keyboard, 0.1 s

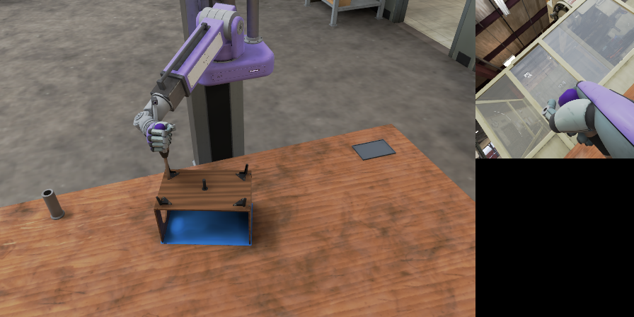R -194 679 924, 91 -12 -40, -42 -31 -85, 0, tips 36 65 102, 19 31 74, 6 28 74, -8 26 69, -20 27 68. Base. Camera 1031, -2 64 77, 100 3 0

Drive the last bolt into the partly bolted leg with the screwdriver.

-
